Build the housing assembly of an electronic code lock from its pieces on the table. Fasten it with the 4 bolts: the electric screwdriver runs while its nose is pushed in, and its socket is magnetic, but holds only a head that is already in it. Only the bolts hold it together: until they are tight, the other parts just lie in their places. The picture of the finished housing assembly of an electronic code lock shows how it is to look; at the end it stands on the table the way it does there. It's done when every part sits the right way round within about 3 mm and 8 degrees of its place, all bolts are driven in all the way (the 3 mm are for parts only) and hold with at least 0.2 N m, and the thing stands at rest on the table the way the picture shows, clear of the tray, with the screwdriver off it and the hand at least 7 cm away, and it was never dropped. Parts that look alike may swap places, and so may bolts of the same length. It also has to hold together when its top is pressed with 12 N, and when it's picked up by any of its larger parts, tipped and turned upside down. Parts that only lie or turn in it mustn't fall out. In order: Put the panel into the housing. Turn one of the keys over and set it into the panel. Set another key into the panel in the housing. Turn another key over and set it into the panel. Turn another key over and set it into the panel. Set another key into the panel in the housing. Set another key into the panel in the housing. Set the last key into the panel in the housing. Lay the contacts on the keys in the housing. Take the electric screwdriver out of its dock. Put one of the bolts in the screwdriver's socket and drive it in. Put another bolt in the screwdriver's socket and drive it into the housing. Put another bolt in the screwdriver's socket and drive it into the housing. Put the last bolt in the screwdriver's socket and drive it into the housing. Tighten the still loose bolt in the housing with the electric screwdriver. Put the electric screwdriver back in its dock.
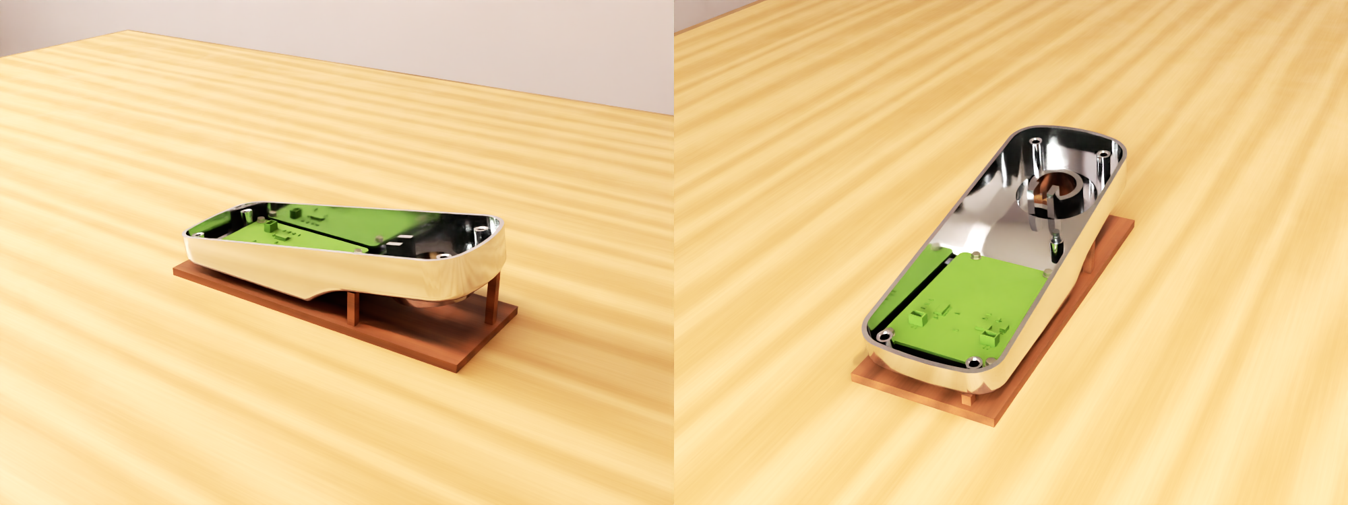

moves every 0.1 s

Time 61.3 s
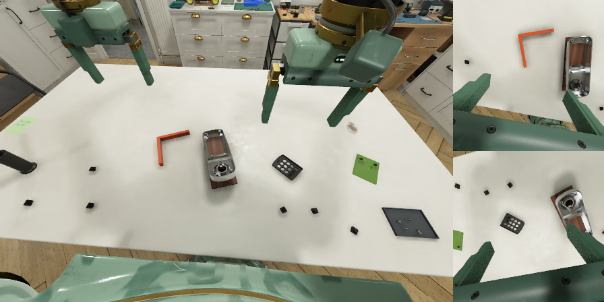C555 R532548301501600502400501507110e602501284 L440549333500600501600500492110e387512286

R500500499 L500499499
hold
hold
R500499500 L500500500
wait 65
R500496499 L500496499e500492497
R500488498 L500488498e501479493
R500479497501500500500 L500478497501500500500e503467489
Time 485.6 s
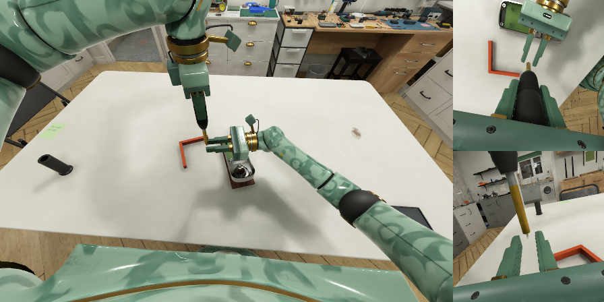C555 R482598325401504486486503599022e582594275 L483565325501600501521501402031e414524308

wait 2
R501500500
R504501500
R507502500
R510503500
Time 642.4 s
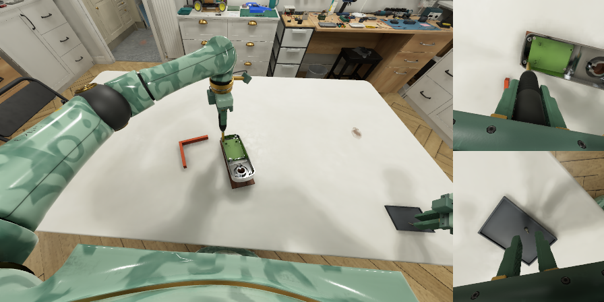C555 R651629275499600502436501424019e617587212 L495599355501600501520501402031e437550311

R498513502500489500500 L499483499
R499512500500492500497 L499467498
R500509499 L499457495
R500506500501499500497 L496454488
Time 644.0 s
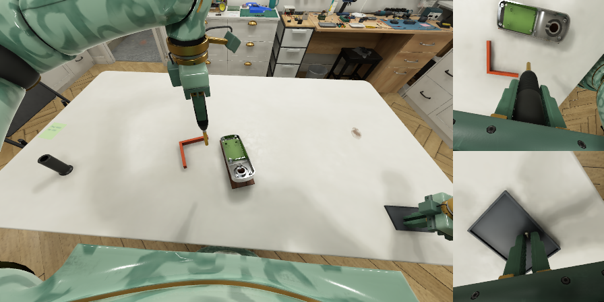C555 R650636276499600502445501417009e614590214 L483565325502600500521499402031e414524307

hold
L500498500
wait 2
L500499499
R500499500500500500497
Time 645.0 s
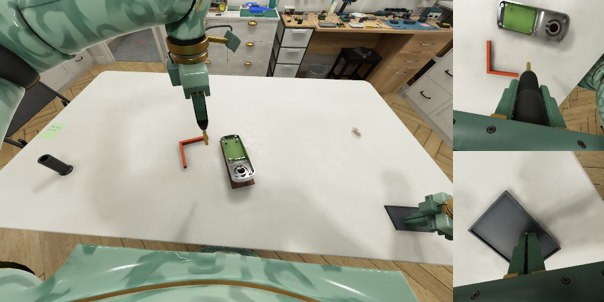C555 R650636276499600502445501417002e614590214 L483565325502600500521499402031e414524307

hold
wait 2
R500500500500500500509
hold
hold
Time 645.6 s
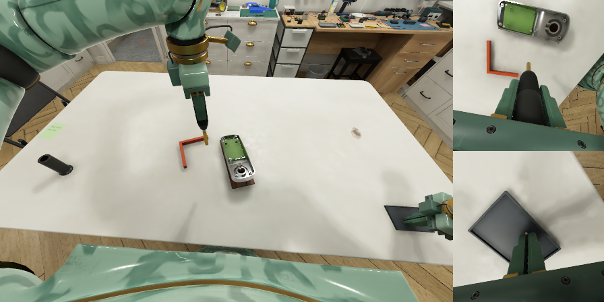C555 R650636276499600502445501417002e614590214 L483565325502600500521499402031e414524307

R500500499500500500509
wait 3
R499500500
R499499500
R499495500
R499489500e504498499
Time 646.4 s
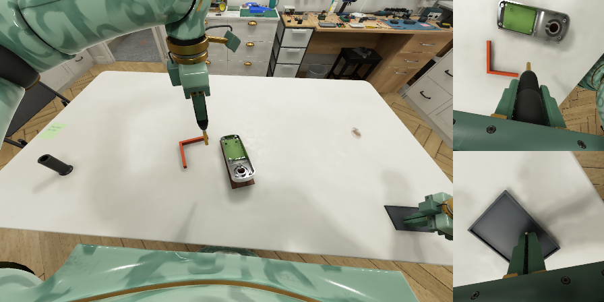C555 R650635276499600502445501417003e615590214 L483565325502600500521499402031e414524307

R495477501500503502500
R489467504500507504500
R476466509499511507500
R462472512498515509500
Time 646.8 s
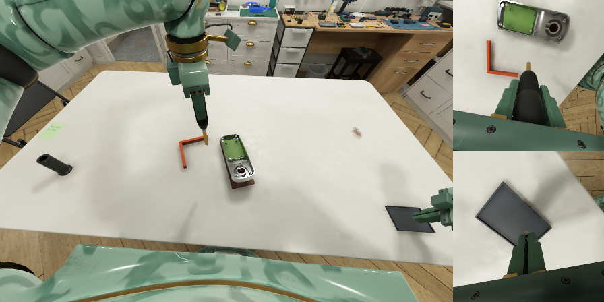C555 R645623277495600502437498422003e621582212 L483564325502600500521499402031e414523307

R453478515497518511500e520472503
R450482516496519512500
R448486517495520513500
R445488516494521513500e512482514
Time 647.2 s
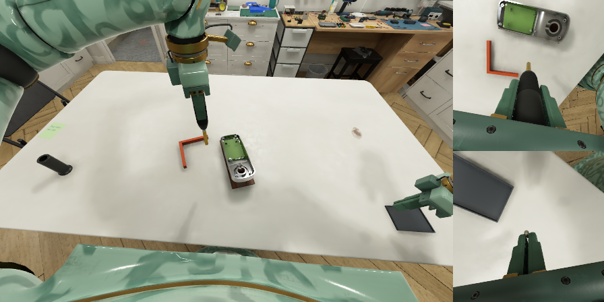C555 R625616284481598499420484442003e629571215 L483564325502600500521499402031e414524307

R444488516493523513500
R444488516492523514500
R445489516491523514500e507489520
R445490517490524514500
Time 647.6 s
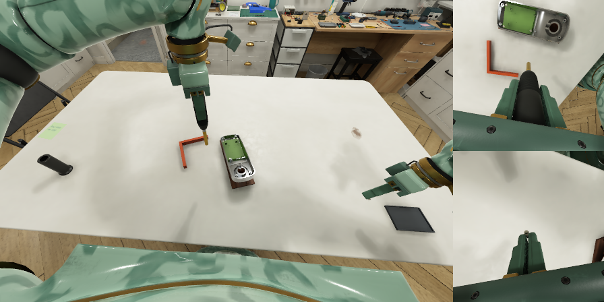C555 R602612290463593496411464473003e633565223 L483565325502600500521499402031e414524307

R445491517488524515500e501502524
R445492517486524515500
R445493517484523515500e492518525
R445493517483523514500
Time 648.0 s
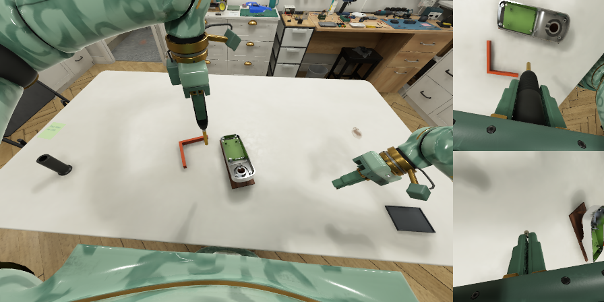C555 R579608296445583494417446512003e632567233 L483564325502600500521499402031e414523307

R445494517482522514500
R444494517481521514500e482526525
R444494518480519514500
R444494517479518514500
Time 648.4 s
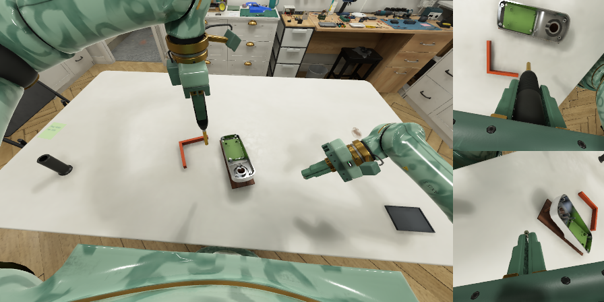C555 R556606303428569491436441550003e625577244 L483565325502600500521499402031e414524307

R444494517479517513500e474525524
R443495516478516512500
R445495516478515512500
R447494516478513512500
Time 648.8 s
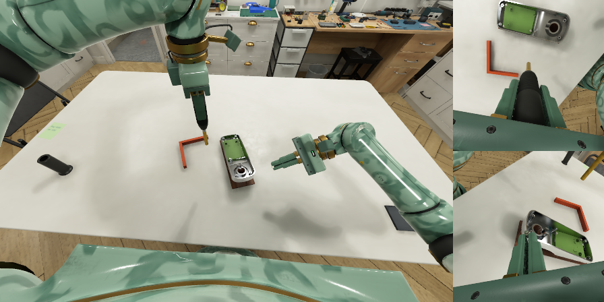C555 R533604310416553488460453579003e614586254 L483565325502600500521499402031e414524307

R447494516478512512500e467521520
R447495515478510511500
R447497514479509510500
R447496515481508509500
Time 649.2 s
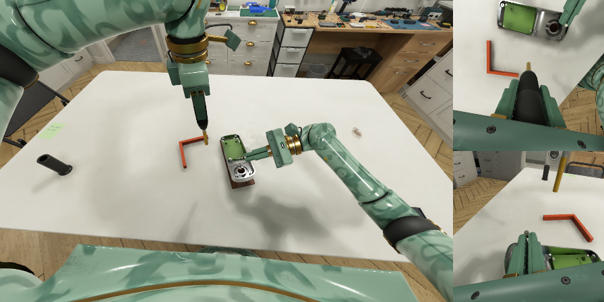C555 R511601316407535487477476594003e600594262 L483564325502600500521499402031e414524307

R448497515482506509500e460513517
R452497514483505508500
R459500509486504506500
R467500505491503504500
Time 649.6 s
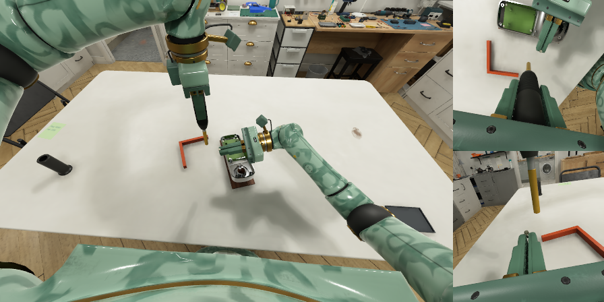C555 R491600321403522486485498599003e585598268 L483564325502600500521499402031e414524307

R477501502495502502500
R484501501
R491502500
R494501499
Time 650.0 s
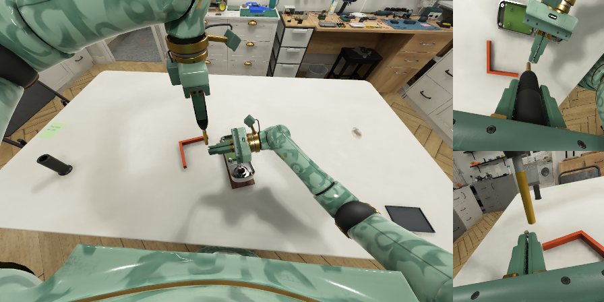C555 R484601322403519486486502599003e579598270 L483564325502600500521499402031e414524307

hold
hold
hold
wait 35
R500499500
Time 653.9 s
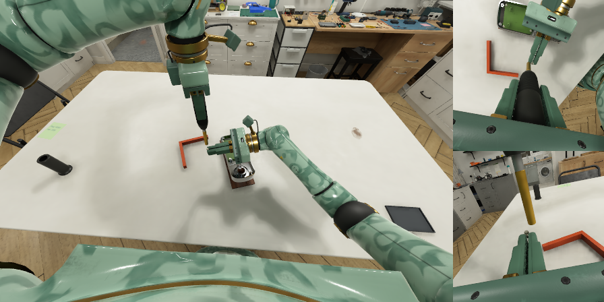C555 R483601322403519486487502599003e579599270 L483564325502600500521499402031e414524307

R500498503
R499496505
R499496506
R499496504
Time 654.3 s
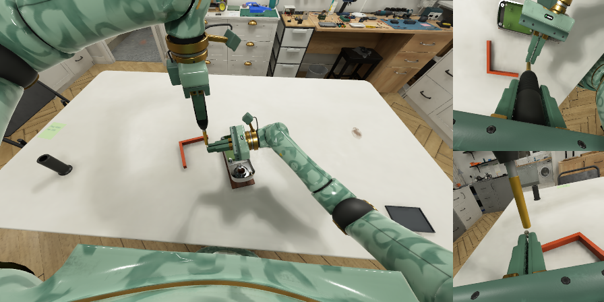C555 R483600324403519486486502599003e578598271 L483564325502600500521499402031e414524307

R500495502
R500495500
R500496500
R500496500
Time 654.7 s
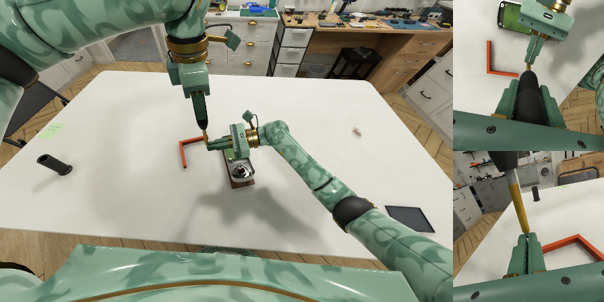C555 R483598324403520486487502599003e578597272 L483564325502600500521499402031e414524307

R500495499
R500494499
R500494500500500502509
R500493500499500503500
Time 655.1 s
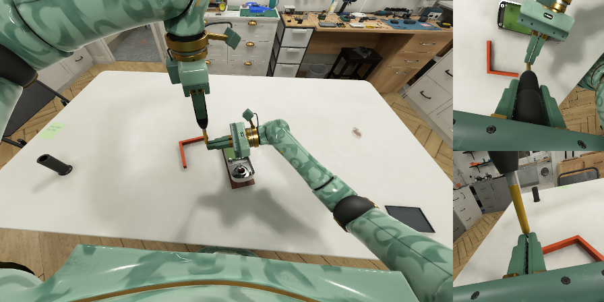C555 R483597324403519486487502599003e579597273 L483564325502600500521499402031e414523307

R500494500499500504500
R500494499500500505500
R499496499500500506500
R499496499499500507500
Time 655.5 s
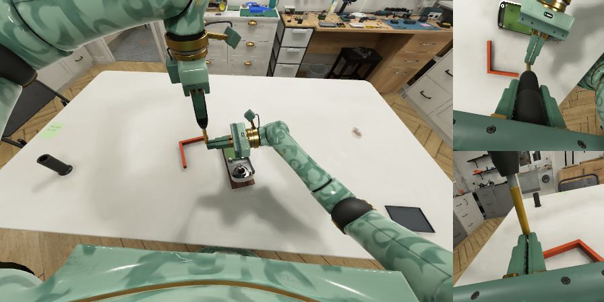C555 R483596324402513486487503599003e578598272 L483564325502600500521499402031e414523307

R499496499499500507500
R500497499500500506500
R500497499500500505500
R500498499500500505500
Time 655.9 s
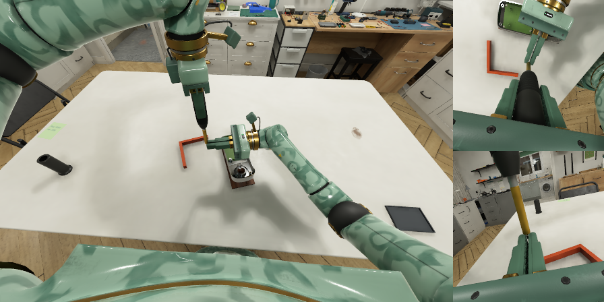C555 R483596324401506487487502599003e576599270 L483563325502600500521499402031e414523307

R500498499500499504500
hold
R500497499
hold
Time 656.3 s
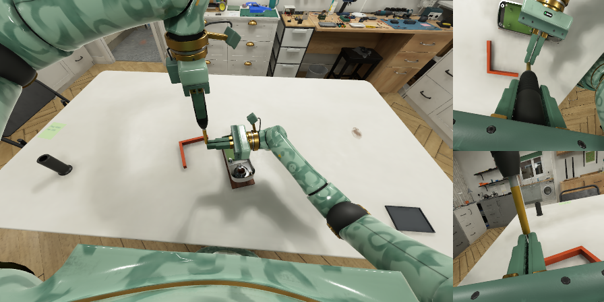C555 R483596324401504486486502599003e575600269 L483564325502600500521499402031e414523307

hold
R500499499500500500500 L500499499500500500500
hold
hold
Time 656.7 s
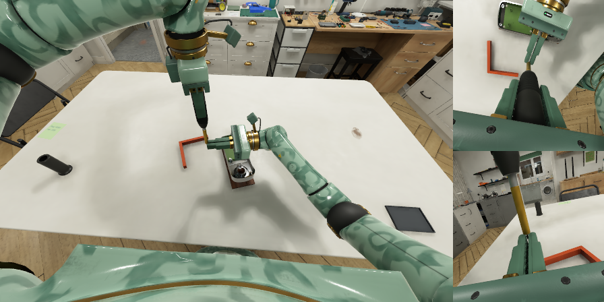C555 R483596324401504486486502599003e575600269 L483563325502600500521499402031e414523307

hold
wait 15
R500499500
R500501500
R500502499
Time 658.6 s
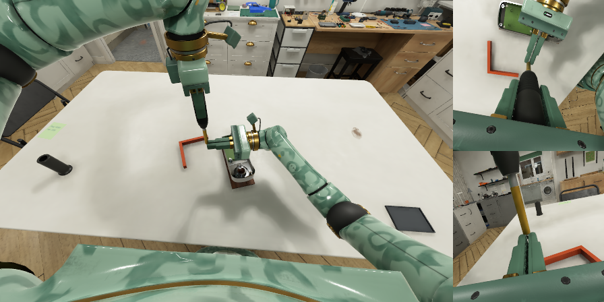C555 R483596324401504486486502599003e575600269 L483563325502600500521500402031e414523307

R500502499
R500502499
hold
R500501499500500500519
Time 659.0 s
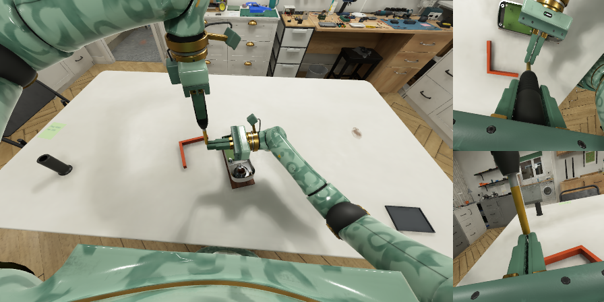C555 R483597324401503486486502599003e575600269 L483564325502600500521500402031e414523307

hold
hold
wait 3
R501500499
R503501499
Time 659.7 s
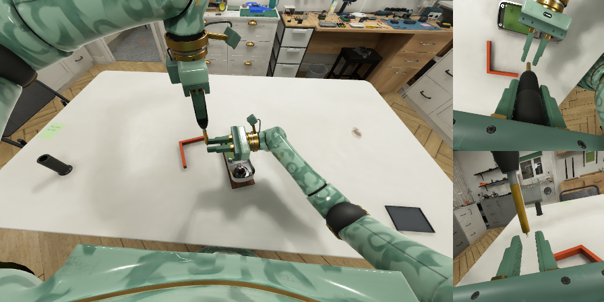C555 R483597324401504486486502599022e575600269 L483564325502600500521499402031e414523307

R506502500
R509502501
R510502501
R510503501
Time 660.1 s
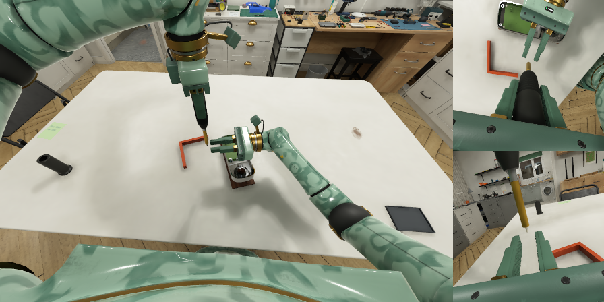C555 R486598325401504486486502599022e577600269 L483564325502600500521499402031e414523307

R508502500
hold
hold
hold
hold
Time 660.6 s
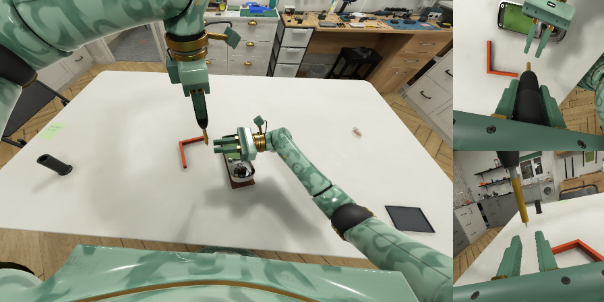C555 R488599325401504486486502599022e578600268 L483564325502600500521499402031e414523307

hold
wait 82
R505500499502500498500
R512501497505500496500
R523500495511499493500
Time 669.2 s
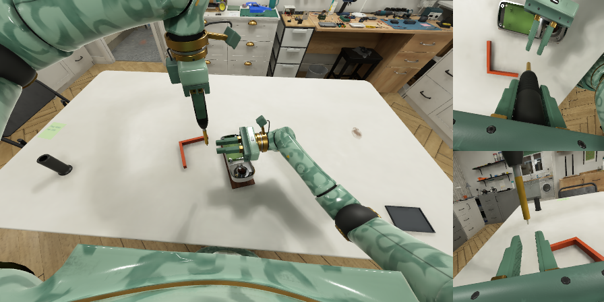C555 R491599324401508486486498599022e580599268 L483564325502600500521499402031e414523307

R533500493518498488500
R539499493522496484500
R539500492524495483500
R537500492524493484500 L502499500
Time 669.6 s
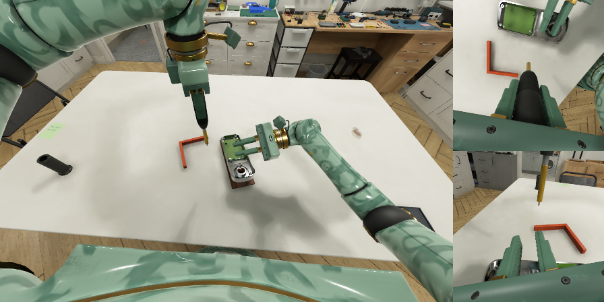C555 R507600321406533488478470593022e594595266 L483564325502600500521499402031e414523307

R535500493523491483500e525485499 L506500501
R533500494522490483500 L514502504
R532500495521489483500 L523504507
R532500495520487483500 L531508510
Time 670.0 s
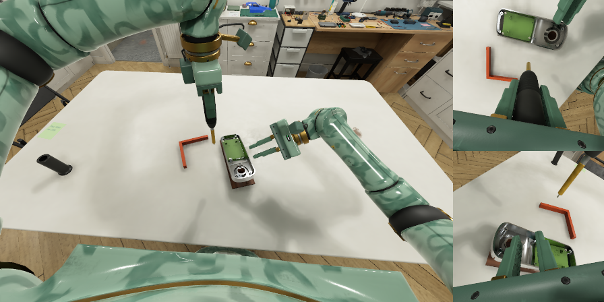C555 R521600319419557490456451575022e604588266 L490565327502600499521499402031e419524309

R532500495520486483500 L538511511
R532499494519485483500 L541516513
R532498494518484482500 L542521513e543520505
R533499494516483482500 L538527511
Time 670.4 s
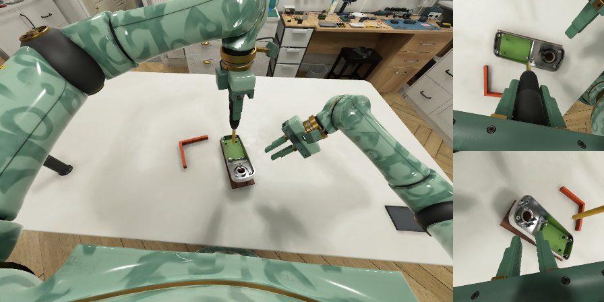C555 R534600317437578494430447548022e612580267 L507573333502600499521499402031e436529312

R533499495515482482500e512484502 L531532508
R532499494514481482500 L521531505
R532498495513480482500 L511526502
R534499494511479482500 L504519500
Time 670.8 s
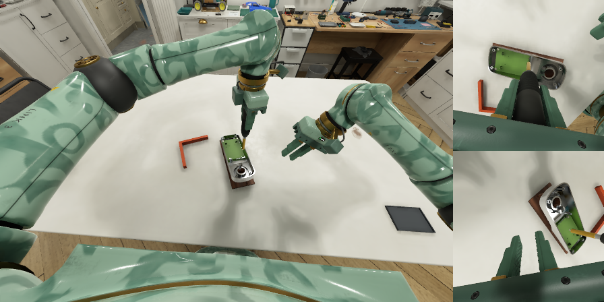C555 R549600316460592497409461515022e617573267 L515585335502600500521499402031e446538312

R536500493509479482500 L501513500
R538501493508479481500e510487496 L500508500
R540502493507478481500 L500504499
R538504493505479483500 L500502499
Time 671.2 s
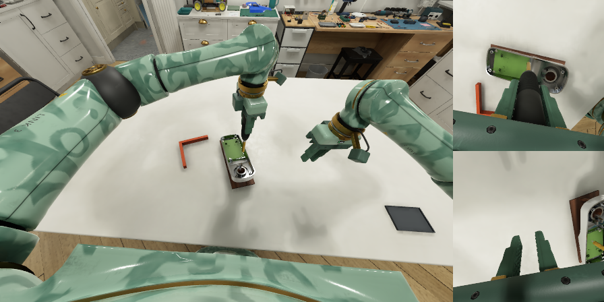C555 R565601313486599500403486482022e621567266 L515589335502600500521499402031e446542312

R536506493503482485500
R528509495502487488500
R517510496501491492500
R507509498500495496500
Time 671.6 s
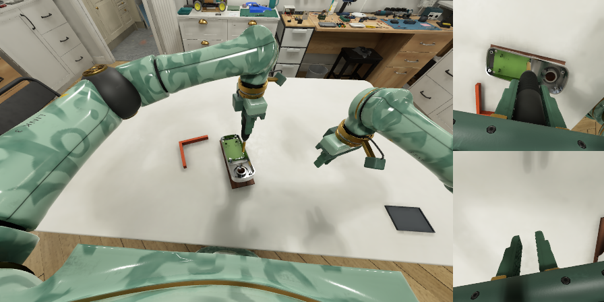C555 R575605312500600502406501465022e624565262 L515589336502600500521499402031e446542312

R502506499
R500504500
R499501499
hold
hold
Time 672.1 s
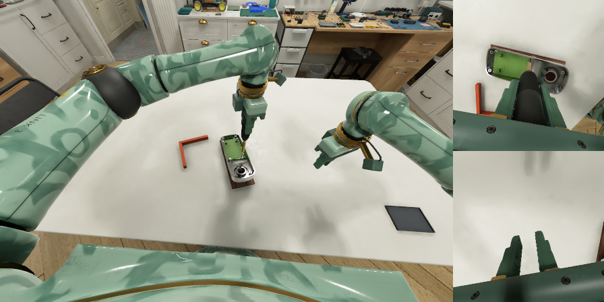C555 R576606312501600502407501465022e624566262 L515589336502600500521499402031e446542312

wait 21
L499498500
L498499500
L498501500
L499503499
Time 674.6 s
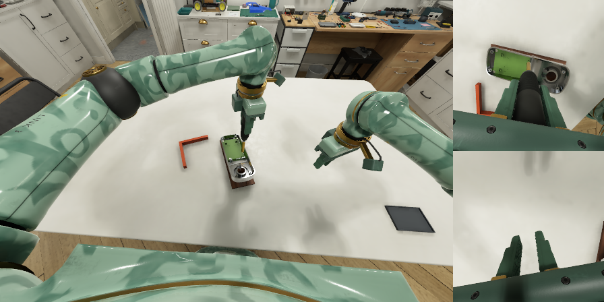C555 R576606312501600502407501465022e624566262 L515590336502600500521499402031e446542312

L500504499
L500504499
L500504499
L500504500
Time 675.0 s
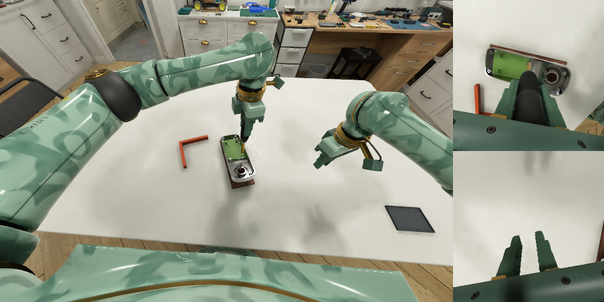C555 R576606312501600502407501465022e624566262 L515592336502600500521499402031e446544312

L500505500
L500505499
L500504499
L500503499
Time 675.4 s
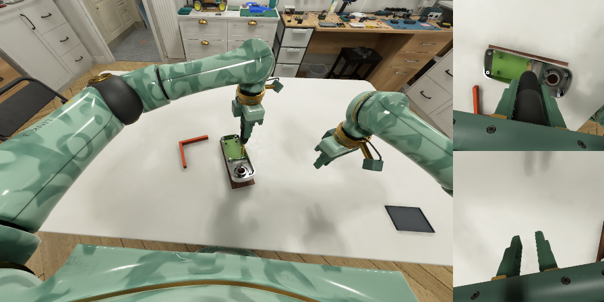C555 R576606312501600502407501465022e624566262 L515595336502600500521499402031e446545312

L500502500
L500501500
L500500499
L500500499
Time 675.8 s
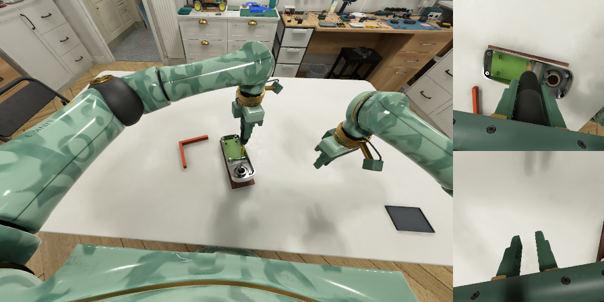C555 R576606312501600502407501465022e624566262 L515596336502600500521499402031e446546312

L500500499
hold
L500499499
L500500499
hold
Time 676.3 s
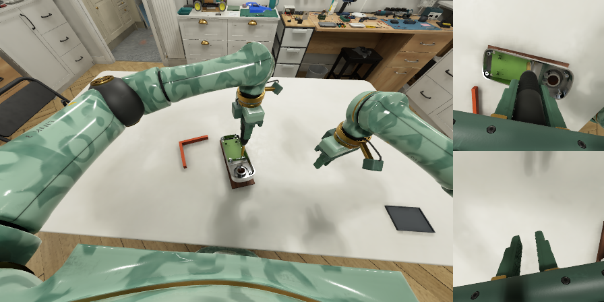C555 R576606312501600502407501465022e624566262 L515596336502600500521499402031e446546312

L500500499
hold
L500500500
hold
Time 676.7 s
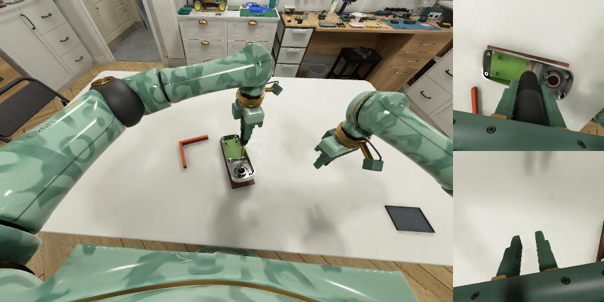C555 R576606312501600502407501465022e624566262 L515597336502600500521499402031e446547312

hold
L500499499
L500500499
hold
L500499499
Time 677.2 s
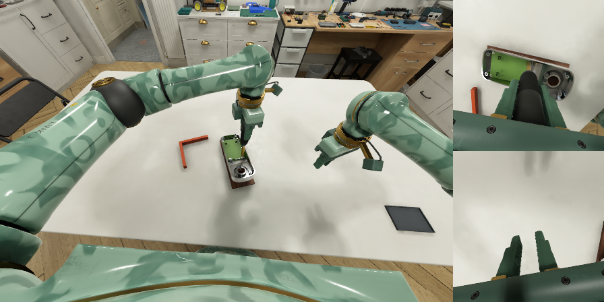C555 R576606312501600502407501465022e624566262 L515597336502600500521499402031e446547312

hold
hold
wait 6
L500500500
L499500501
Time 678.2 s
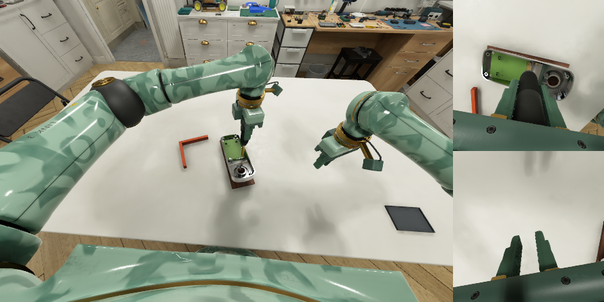C555 R576606312501600502407501465022e624566262 L515597336502600500521499402031e446547312

L499500500
hold
L499500499
L498500499
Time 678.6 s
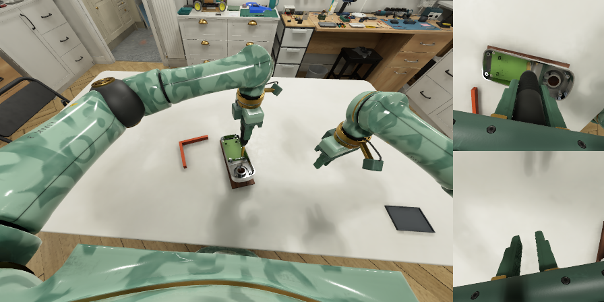C555 R576606312501600502407501465022e624566262 L515597336502600500521499402031e446547312

L499500498
hold
L501499498
L501498498
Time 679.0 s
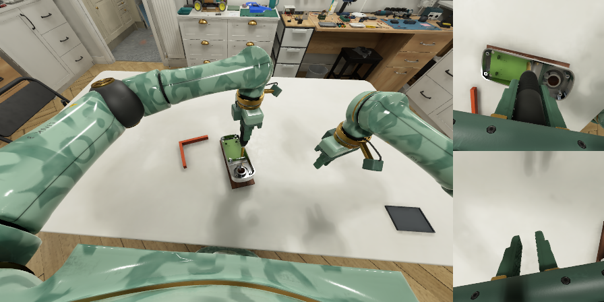C555 R576606312501600502407501465022e624566262 L515598335502600500521499402031e445547311

hold
L501499499
L501499500
hold
